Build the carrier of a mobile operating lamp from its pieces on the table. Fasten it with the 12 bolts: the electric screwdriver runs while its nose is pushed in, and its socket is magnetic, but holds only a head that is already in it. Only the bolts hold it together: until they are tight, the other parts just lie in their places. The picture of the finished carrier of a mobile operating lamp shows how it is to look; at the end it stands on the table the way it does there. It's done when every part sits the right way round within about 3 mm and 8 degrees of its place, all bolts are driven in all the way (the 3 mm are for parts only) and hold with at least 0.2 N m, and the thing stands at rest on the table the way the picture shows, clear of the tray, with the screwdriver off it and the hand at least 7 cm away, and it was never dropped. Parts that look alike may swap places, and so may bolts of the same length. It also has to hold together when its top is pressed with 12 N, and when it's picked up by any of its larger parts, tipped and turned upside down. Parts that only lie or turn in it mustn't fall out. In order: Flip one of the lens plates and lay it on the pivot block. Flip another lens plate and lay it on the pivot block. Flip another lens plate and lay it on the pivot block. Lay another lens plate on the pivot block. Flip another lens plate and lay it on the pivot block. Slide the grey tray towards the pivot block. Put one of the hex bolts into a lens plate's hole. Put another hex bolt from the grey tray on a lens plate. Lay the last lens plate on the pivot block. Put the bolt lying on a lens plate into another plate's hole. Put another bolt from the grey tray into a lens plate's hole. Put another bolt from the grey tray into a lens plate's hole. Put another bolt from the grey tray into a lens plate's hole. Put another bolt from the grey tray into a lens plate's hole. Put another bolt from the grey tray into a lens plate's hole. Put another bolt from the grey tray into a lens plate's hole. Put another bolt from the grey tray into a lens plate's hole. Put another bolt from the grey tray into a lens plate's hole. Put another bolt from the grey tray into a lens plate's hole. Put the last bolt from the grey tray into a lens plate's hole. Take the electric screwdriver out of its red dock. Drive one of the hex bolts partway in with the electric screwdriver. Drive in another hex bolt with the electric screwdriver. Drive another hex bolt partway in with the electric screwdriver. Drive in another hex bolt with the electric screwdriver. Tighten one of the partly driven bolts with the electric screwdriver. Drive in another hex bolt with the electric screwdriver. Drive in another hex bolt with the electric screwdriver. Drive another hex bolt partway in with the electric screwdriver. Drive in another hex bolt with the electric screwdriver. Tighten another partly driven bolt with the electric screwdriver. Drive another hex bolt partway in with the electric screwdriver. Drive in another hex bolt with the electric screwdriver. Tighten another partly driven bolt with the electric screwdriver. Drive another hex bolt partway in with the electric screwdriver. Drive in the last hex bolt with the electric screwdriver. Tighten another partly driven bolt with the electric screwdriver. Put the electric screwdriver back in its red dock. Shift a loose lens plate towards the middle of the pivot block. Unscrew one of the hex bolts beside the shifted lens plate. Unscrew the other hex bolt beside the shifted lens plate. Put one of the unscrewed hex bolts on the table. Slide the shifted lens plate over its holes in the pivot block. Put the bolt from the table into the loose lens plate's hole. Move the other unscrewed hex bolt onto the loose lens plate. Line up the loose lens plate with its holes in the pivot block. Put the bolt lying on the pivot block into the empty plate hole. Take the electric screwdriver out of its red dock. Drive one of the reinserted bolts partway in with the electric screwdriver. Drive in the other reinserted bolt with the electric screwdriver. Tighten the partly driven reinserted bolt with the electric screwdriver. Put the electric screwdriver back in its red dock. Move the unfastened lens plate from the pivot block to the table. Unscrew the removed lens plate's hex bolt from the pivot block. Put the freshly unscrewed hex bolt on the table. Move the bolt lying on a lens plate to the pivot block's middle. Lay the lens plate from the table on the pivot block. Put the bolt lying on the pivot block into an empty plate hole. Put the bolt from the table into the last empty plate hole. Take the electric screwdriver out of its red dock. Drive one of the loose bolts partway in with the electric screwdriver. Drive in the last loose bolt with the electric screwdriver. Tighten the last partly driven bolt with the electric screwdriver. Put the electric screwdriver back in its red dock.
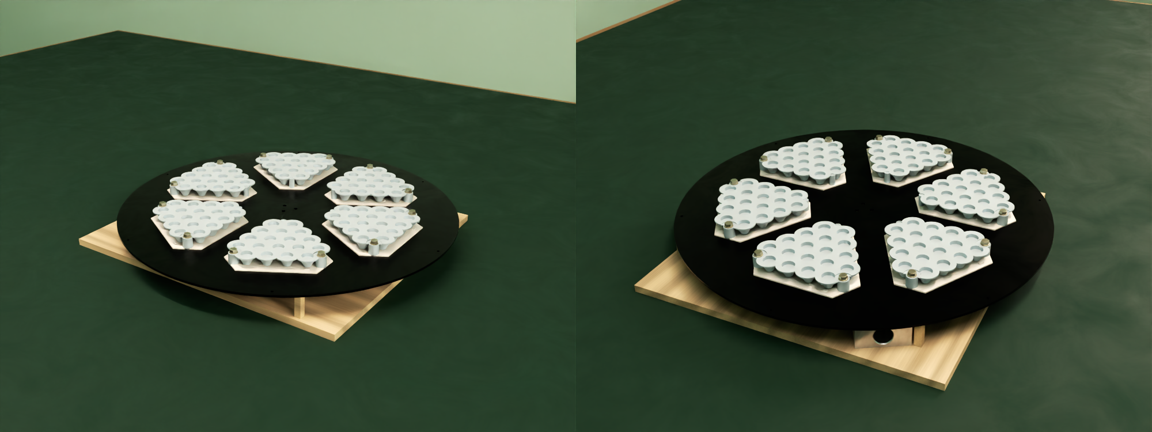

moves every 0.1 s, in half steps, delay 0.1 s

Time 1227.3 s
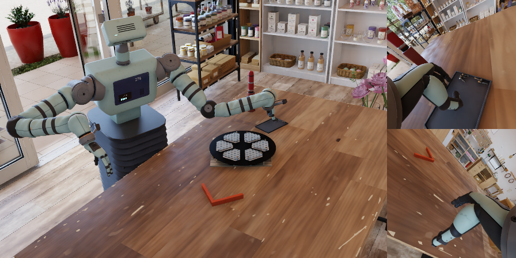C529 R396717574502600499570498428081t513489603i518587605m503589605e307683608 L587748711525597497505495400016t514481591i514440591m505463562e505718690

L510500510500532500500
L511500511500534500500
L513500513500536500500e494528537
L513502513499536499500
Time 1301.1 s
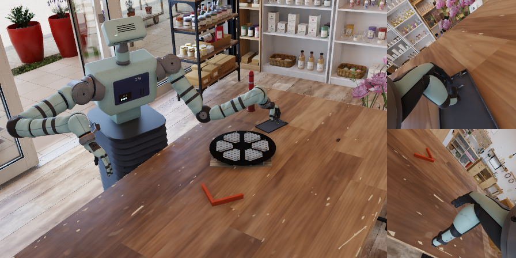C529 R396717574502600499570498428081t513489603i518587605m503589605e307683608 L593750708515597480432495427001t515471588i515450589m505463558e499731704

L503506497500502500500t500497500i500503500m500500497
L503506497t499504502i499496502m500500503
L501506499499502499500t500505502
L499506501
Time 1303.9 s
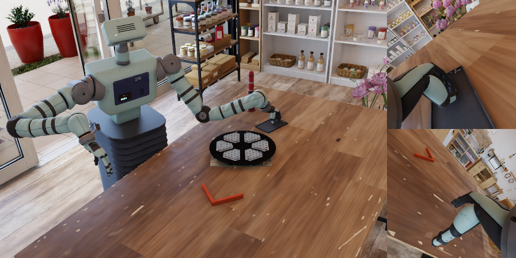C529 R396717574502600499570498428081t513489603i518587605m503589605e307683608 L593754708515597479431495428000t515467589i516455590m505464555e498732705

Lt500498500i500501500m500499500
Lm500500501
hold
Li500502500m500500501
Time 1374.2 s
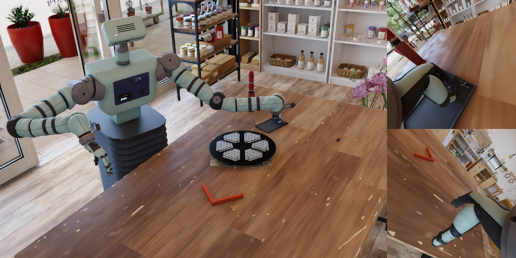C529 R396717574502600499570498428081t513489603i518587605m503589605e307683608 L595754710526597501521495402000t515466589i516454590m506463556e516709695

Lt501496499m500500498
Lm500500498
Lt500495498m500499498
Li500505498
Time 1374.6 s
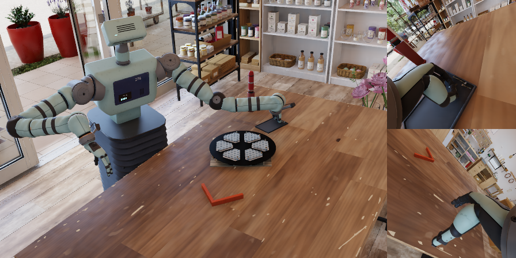C529 R396717574502600499570498428081t513489603i518587605m503589605e307683608 L595754710526597501521495402000t515465590i516455591m506463553e516709694

hold
Li500504498
L499496501t501497498i501503498
L499490501500502500500i501503499
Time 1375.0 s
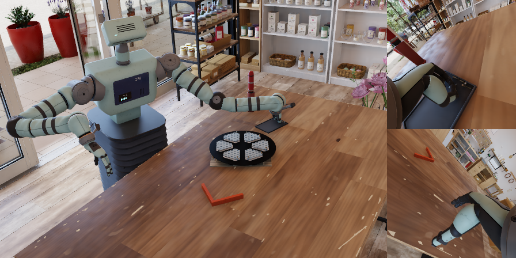C529 R396717574502600499570498428081t513489603i518587605m503589605e307683608 L595754710526597501521495402000t515466590i516455591m506462553e516709694

L499484501500504503500t500498499i500502499m500500501
L497484503501506504500
L497488503501512504500m500501502
L500492503501516507500
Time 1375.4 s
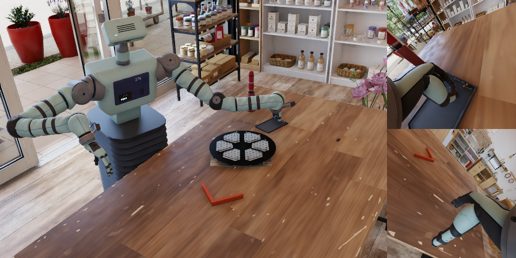C529 R396717574502600499570498428081t513489603i518587605m503589605e307683608 L595751710523597500515496401000t515466590i516455591m506462554e515710694

L500494503500516508500i500501499m500500502
L499494501500516508500t500499499m500500502
L500494500501516507500
L500492500503516509500
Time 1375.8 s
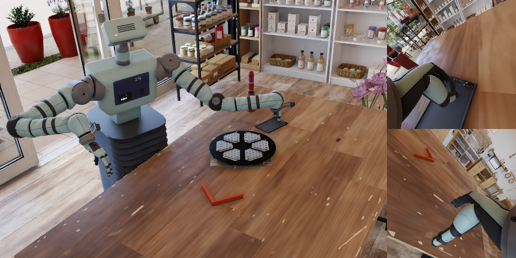C529 R396717574502600499570498428081t513489603i518587605m503589605e307683608 L595751710517599498503497400000t515466589i516454591m506463556e515711694

L499492501503516509500
L499494501500516508500m500500501
L500494500500516508500
L501494501501516507500
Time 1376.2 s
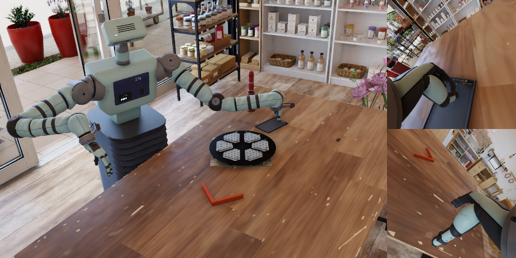C529 R396717574502600499570498428081t513489603i518587605m503589605e307683608 L595750710509600497490498400000t515466589i516454591m506463557e515711695

L500494503501516507500
L499494501500516508500
L500494500500518508500
L500492500501518507500
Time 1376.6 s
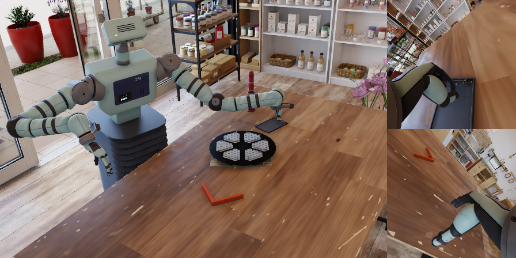C529 R396717574502600499570498428081t513489603i518587605m503589605e307683608 L596749710503600497478498403000t515466589i516454591m506463557e515712696

L499492501501516507500
L499494501500516508500
L500494500501516510500
L500492500501516510500
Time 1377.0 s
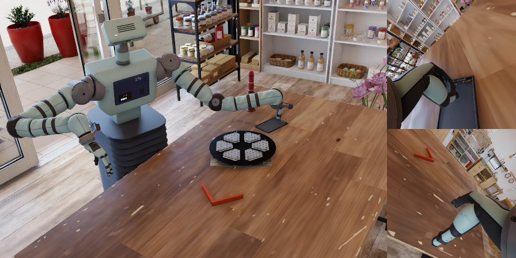C529 R396717574502600499570498428081t513489603i518587605m503589605e307683608 L596748710496600499466497406000t515466589i516454591m506463557e515712696

L500492500501516507500
L499494499501516507500
L499494499500516508500
L499494501500516508500
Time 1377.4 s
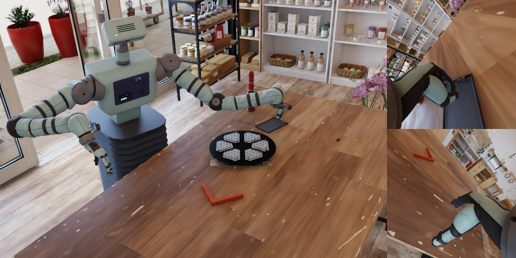C529 R396717574502600499570498428081t513489603i518587605m503589605e307683608 L596747709489599500454495411000t515466589i516454591m506463557e516712697

L499494501501516507500
L500494500501518507500
L500494500500518508500
L501492501500516508500
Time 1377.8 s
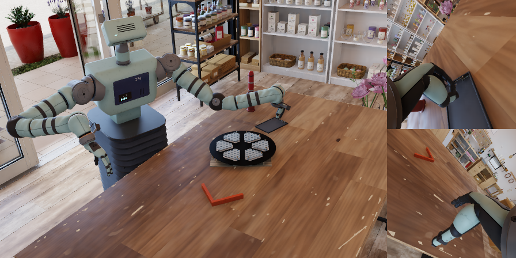C529 R396717574502600499570498428081t513489603i518587605m503589605e307683608 L596746709483599503443493418000t515466589i516454591m506463557e516712698

L500492500501516507500
L499494501504516507500t501499500
L499494501506516506500
L499494499507516504500
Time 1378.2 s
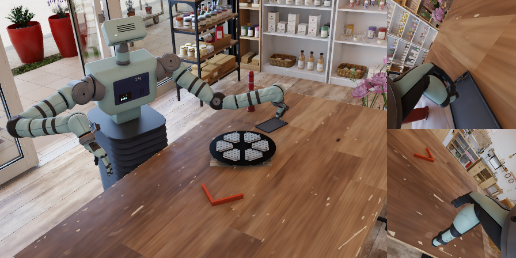C529 R396717574502600499570498428081t513489603i518587605m503589605e307683608 L597745709478597508434492426000t515466590i516454591m506463557e516712699

L499494499507516504500
L499494501507516504500
L500494500507516504500i500501500
L499494499507516504500
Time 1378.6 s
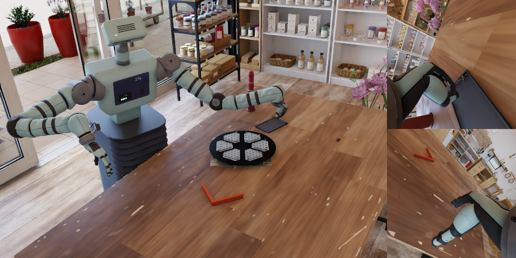C529 R396717574502600499570498428081t513489603i518587605m503589605e307683608 L597745709477596517425493434000t516466590i516454591m506463557e516713699

L497492500506516503500
L499492501506518503500
L499494501507518504500t500498499
L499494499507516504500
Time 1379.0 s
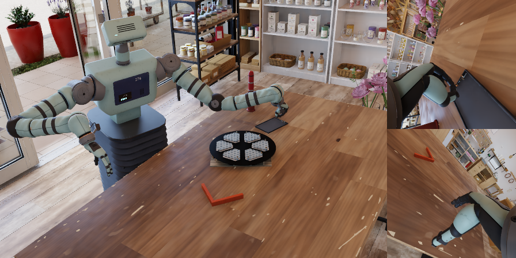C529 R396717574502600499570498428081t513489603i518587605m503589605e307683608 L597744709477594525417494444000t516466590i516455591m506463557e515714700

L499494499507516504500
L499494499507516504500
L499494499507516504500
L497494500507516504500
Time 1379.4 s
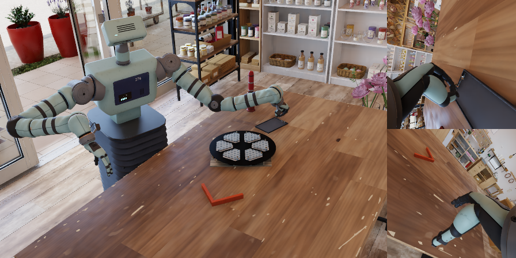C529 R396717574502600499570498428081t513489603i518587605m503589605e307683608 L598743708477591533411494455000t515466590i516455591m506463557e514716701

L497494500507516504500
L497494500507516504500
L497494500506516506500
L497494500506516506500e501504513
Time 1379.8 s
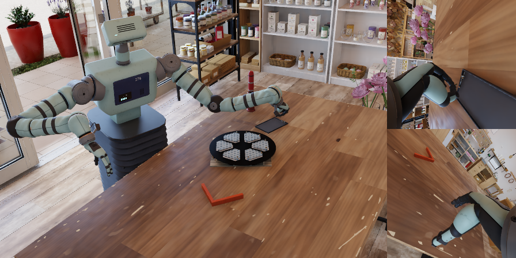C529 R396717574502600499570498428081t513489603i518587605m503589605e307683608 L597742707478589541406493466000t515466590i516455591m506463557e514717702

L497494500507516504500
L499494501507516504500
L497494500507516504500
L499494499507518504500
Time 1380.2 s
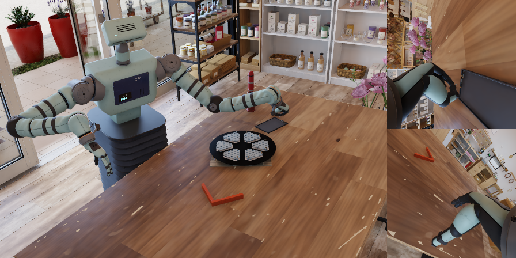C529 R396717574502600499570498428081t513489603i518587605m503589605e307683608 L597741707481585548403491477000t515466590i516455591m506463557e513719705

L499494499507518504500
L497494500507516504500
L497494500507516504500
L499494501506516503500
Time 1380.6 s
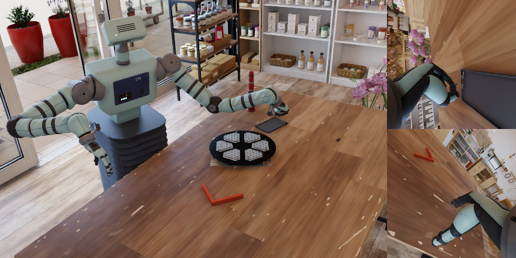C529 R396717574502600499570498428081t513489603i518587605m503589605e307683608 L597740706485582556401488490000t515466590i516455591m506463557e513720706

L497494500506516503500
L497494500507516501500
L497494500507516499500
L497494500509516497500
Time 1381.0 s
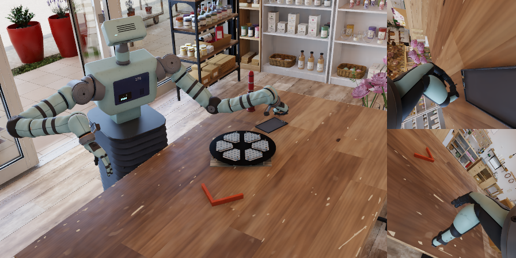C529 R396717574502600499570498428081t513489603i518587605m503589605e307683608 L597739706492579561401488502000t515466590i516455591m506463557e511722709

L497494500509516497500
L497494500507516499500
L497496500507516499500
L497496500507516496500
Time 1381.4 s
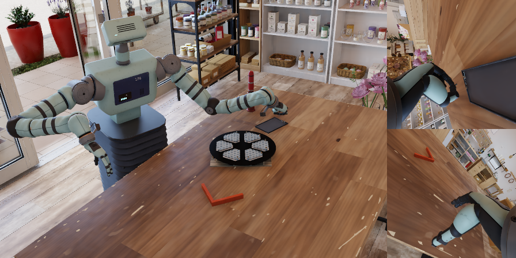C529 R396717574502600499570498428081t513489603i518587605m503589605e307683608 L597739705501574567402489514000t515466590i516455591m506463557e510725712

L497496500509516497500
L497494500509516497500
L496494501509516497500
L496494501507516499500
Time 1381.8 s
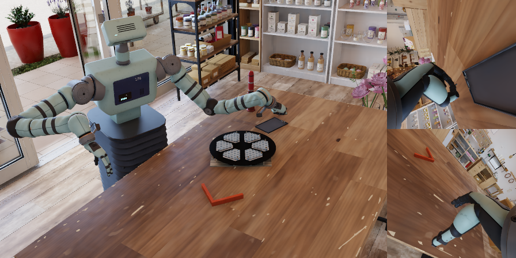C529 R396717574502600499570498428081t513489603i518587605m503589605e307683608 L597738705511570571404490525000t515466590i516455591m506463557e508728716

L499494501507516499500
L499494501509516497500
L496496501507516496500
L494496500506518497500
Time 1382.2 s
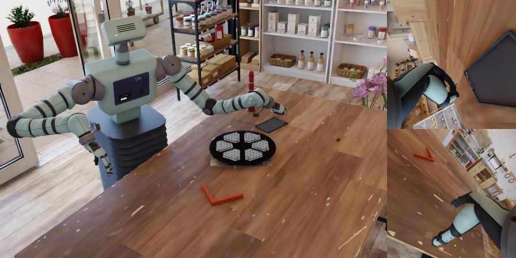C529 R396717574502600499570498428081t513489603i518587605m503589605e307683608 L597737705522565573408490537000t515466590i516455591m506463557e507730721

L496496501507518499500
L497494503509516497500
L497494500509516497500
L499494501507516499500
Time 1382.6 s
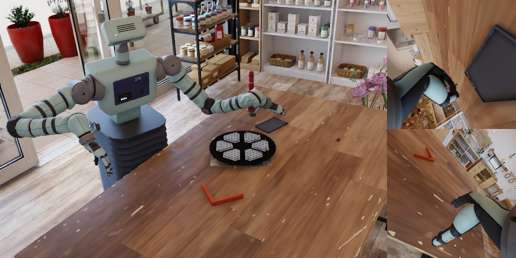C529 R396717574502600499570498428081t513489603i518587605m503589605e307683608 L596737704533560573413489548000t515466590i516455591m506463557e505731726

L499494501507516499500
L497496500506514497500
L499496501504508499500
Li500502499
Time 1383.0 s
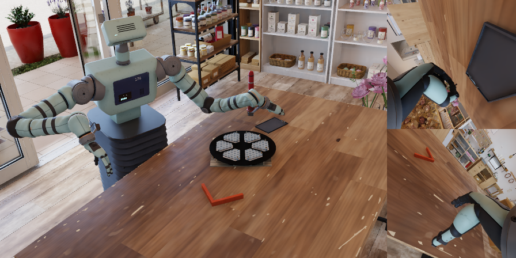C529 R396717574502600499570498428081t513489603i518587605m503589605e307683608 L596736704540556572418487556000t515466590i516455591m506463557e505731730

L499498501
hold
hold
L499496501500502500500
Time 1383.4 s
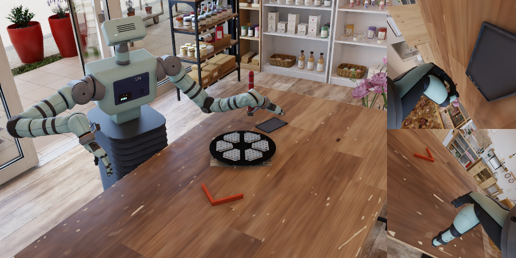C529 R396717574502600499570498428081t513489603i518587605m503589605e307683608 L596736704540556572418487556000t515466590i516455591m506463557e505731730

L499496501503508497500
L499494501506514497500
L497494503509516497500e505494531
L497494503509516497500
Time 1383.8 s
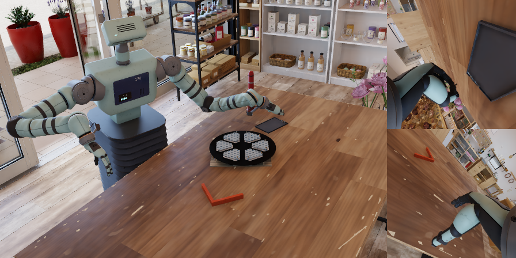C529 R396717574502600499570498428081t513489603i518587605m503589605e307683608 L596735703548552571423486562000t515466590i516455591m506463557e505731735

L497494500507518499500
L494492497506518497500
L487490490504516499500
L480488480503518500500
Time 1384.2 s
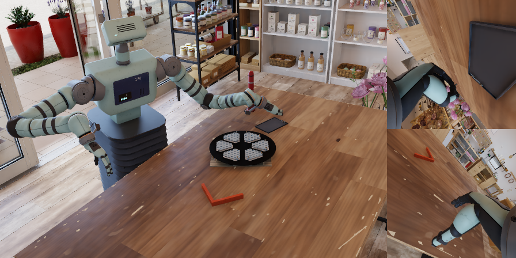C529 R396717574502600499570498428081t513489603i518587605m503589605e307683608 L595734702558548566432484571000t515466590i516455591m506463557e505730741

L478486474500518500500
L476484473500518500500
L476484473500518500500
L475486471500518500500
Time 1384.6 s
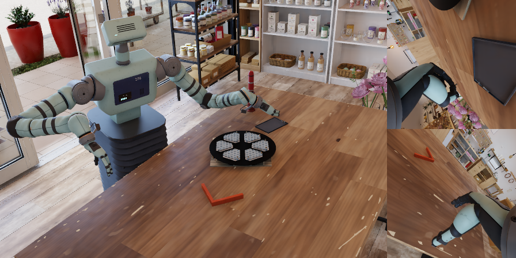C529 R396717574502600499570498428081t513489603i518587605m503589605e307683608 L590731695567547558443483580000t515466590i516455591m506463557e504731743

L473492470500518500500
L475496469500518500500
L476496470500518500500
L475498469499518501500
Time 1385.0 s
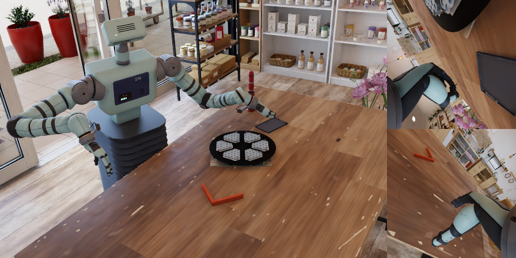C529 R396717574502600499570498428081t513489603i518587605m503589605e307683608 L584731687574547548454483587000t515466590i516455591m506463557e503731744

L475500469499518501500
L473500467500518500500
L473500470499518499500
L476500473499518499500
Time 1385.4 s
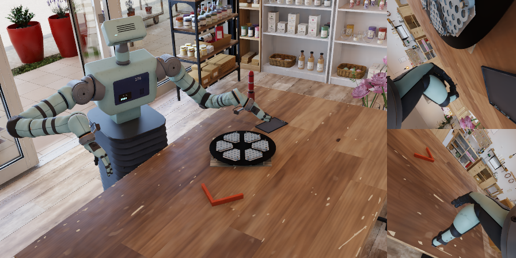C529 R396717574502600499570498428081t513489603i518587605m503589605e307683608 L578731680580547537467483593000t515466590i516455591m506463557e502731745

L483498480500514500500
L489498489499510501500
L493498496
L497498500
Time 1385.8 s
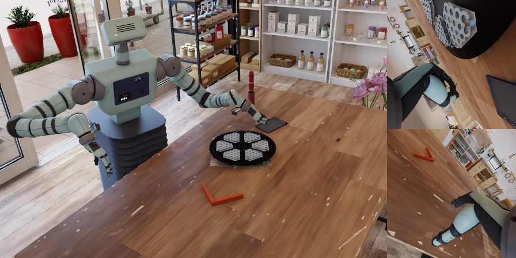C529 R396717574502600499570498428081t513489603i518587605m503589605e307683608 L576731676582548530474484595000t515466590i516455591m506463557e502731746

hold
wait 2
B500499500
B501492500
B503482500
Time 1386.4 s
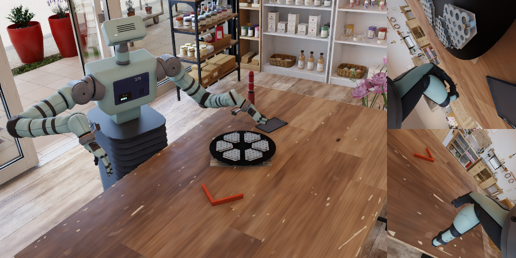C529 R395716574502600498570498428081t513489603i518587605m503589605e306683607 L575732675582548530474484595000t515466590i516455591m506463557e501731745

L494494497501500499500 B504471499
L492492494 B506461499
B507452499
B508445498
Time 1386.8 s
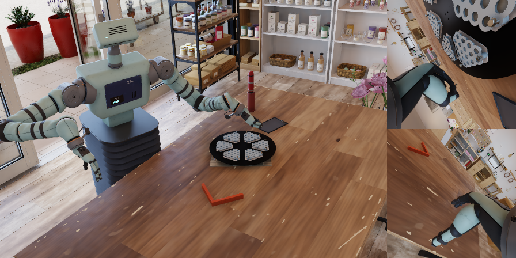C529 R382717562502600499569498428081t513489603i518587605m503589605e293684596 L562732663583548530475483595000t515466590i516455591m506463557e489731733

B509440498
B509438498
B509437498
B509437498
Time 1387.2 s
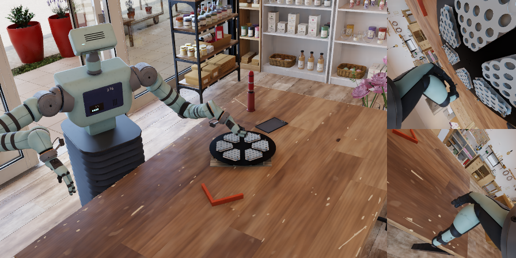C529 R361717543502600499569498428081t513489603i518587605m503589605e273683578 L542732643583547530475483595000t515466590i516455591m506463557e469731714

B509441499
B508447499
B507453499
B505463499
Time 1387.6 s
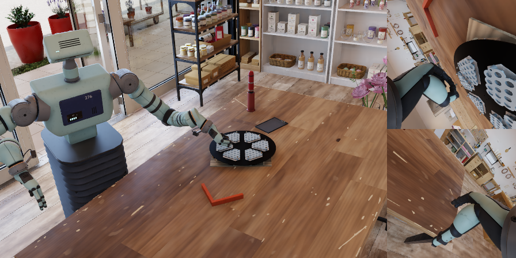C529 R342717526502600499569498427081t513489603i518587605m503589605e254683561 L523731626583547530475483595000t515466590i516455591m506463557e451731698

B504473499
B502484499
hold
hold
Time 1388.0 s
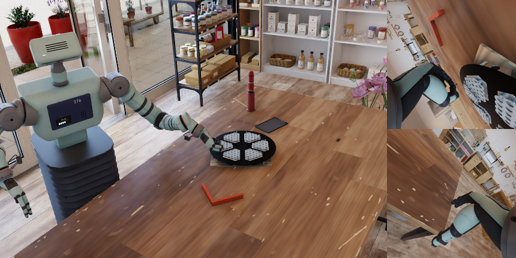C529 R335717521502600499568498427081t513489603i518587605m503589605e248683556 L517731620583547530476483595000t515466590i516455591m506463557e445731692

hold
hold
hold
hold
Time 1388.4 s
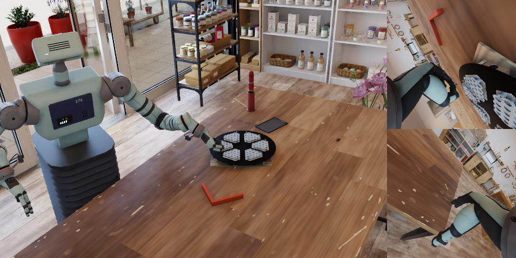C529 R336717522502600499568498427081t513489603i518587605m503589605e248683557 L517732621583547529476483596000t515466590i516455591m506463557e445731692

hold
hold
Lt499498499
hold
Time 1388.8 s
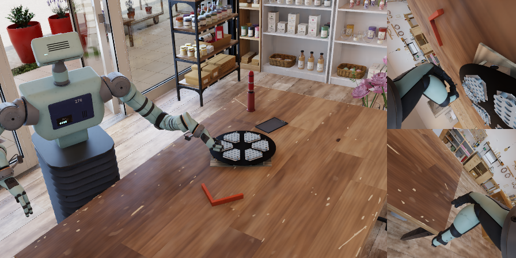C529 R336717522502600499568498427081t513489603i518587605m503589605e248683557 L517732621583547529476483596000t515466590i516455591m506463557e445731692

hold
hold
hold
hold
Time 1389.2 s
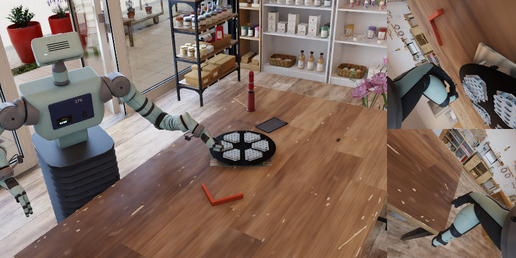C529 R336717522502600499568498427081t513489603i518587605m503589605e248683557 L517732621583547529476483596000t514465590i516455591m506463557e445731692

L500498503
L500504508t501499499
L503510514500498500500
L504518521500496500500
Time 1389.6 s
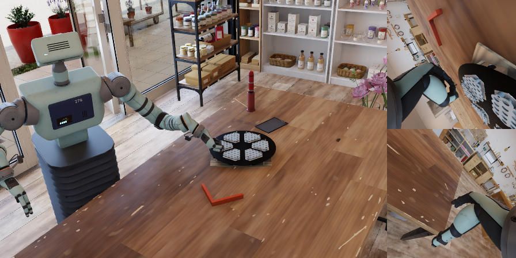C529 R336717522502600499568498427081t513489603i518587605m503589605e248683557 L518733622583547530475483595000t515466590i516455591m506463557e444731694

L503524523500496500500t500498499
L503524517
L503522511500498500500
L500516506
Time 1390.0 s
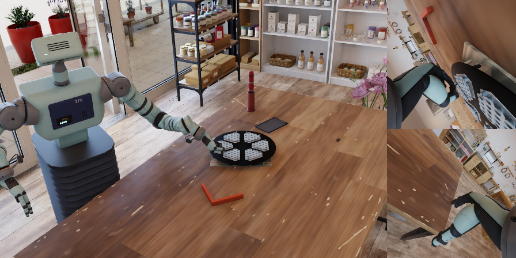C529 R336717522502600499568498427081t513489603i518587605m503589605e248683557 L519739626582548532473483595000t515466590i516455591m506463557e442732696

L499508501
L499502501
hold
hold
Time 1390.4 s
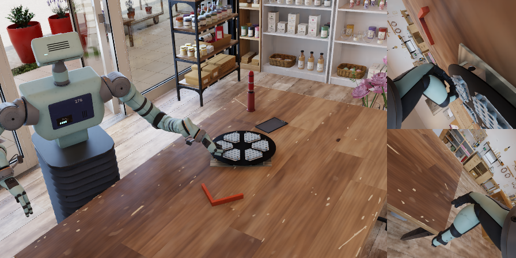C529 R336717522502600499568498427081t513489603i518587605m503589605e248683557 L519740626582548532473483595000t515466590i516455591m506463557e441732697

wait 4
Lt501498499
hold
hold
hold
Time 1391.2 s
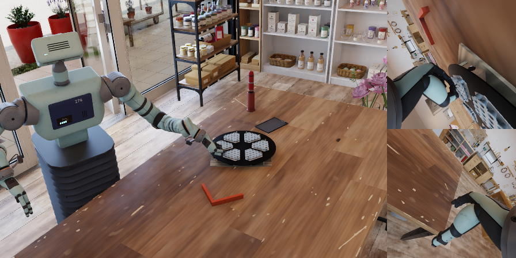C529 R336717522502600499568498427081t513489603i518587605m503589605e248683557 L519740626582547532473483595000t515466590i516455591m506463557e441732697

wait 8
L499498501499500501500
L500498503496498504500
L500500503493496507500
L501504501491496511500
